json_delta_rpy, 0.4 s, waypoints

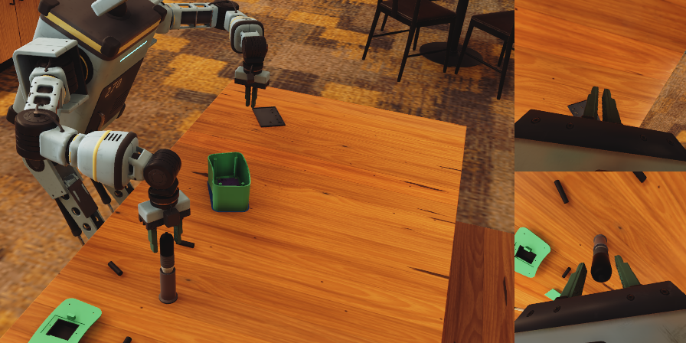R 516 -539 939, 1 0 -100, 60 80 1, 52. L 449 281 912, 0 0 -100, -100 -1 0, 9. Base. Camera 1042 -1597 1923, -24 80 -55, 95 32 6

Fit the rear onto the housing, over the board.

{"right": {"position": {"x": 0.2, "y": -0.8, "z": 71.9}, "rotation": {"roll": 0.0, "pitch": 0.0, "yaw": -2.0}}, "left": {"position": {"x": 0.3, "y": 0.2, "z": -0.3}, "grip": 0.09}}
